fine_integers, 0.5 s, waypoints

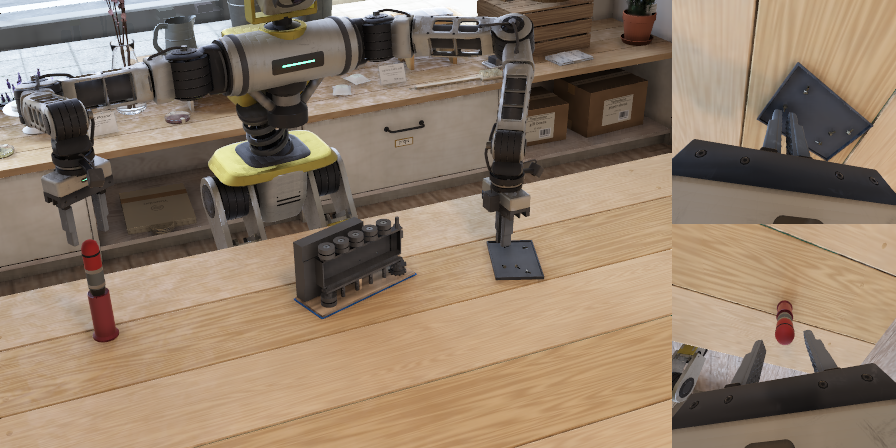R 342 -521 981, 0 0 -100, 41 -91 0, 54. L 454 290 787, 0 0 -100, 100 -8 0, 8. Base. Camera 1830 -756 1752, -79 38 -47, 45 89 -4
34177,-52116,98061,-30701,-6516,-61,5398,45437,29041,78716,23053,21311,-21,783,0,0,0

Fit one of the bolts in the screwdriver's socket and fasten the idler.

34181,-52115,98059,-30701,-6516,-60,5398,45316,28818,77527,23433,20966,-125,891,-6,-1,0
